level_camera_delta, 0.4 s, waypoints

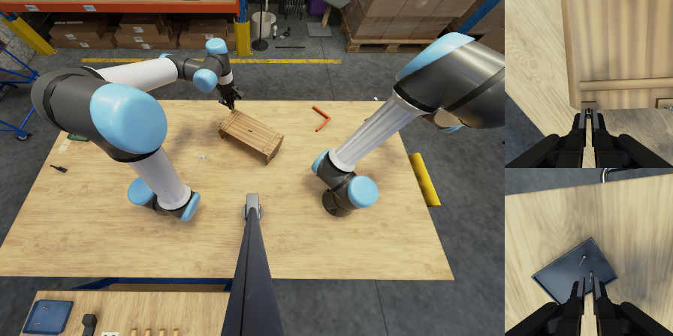R 746 784 599, -4 100 1, -12 0 -99, 10. L -109 685 631, 9 99 -5, -58 1 -81, 6. Camera 839, 0 93 38, 100 0 0

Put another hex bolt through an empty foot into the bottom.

R500500500500500500501 L500502500500500500494
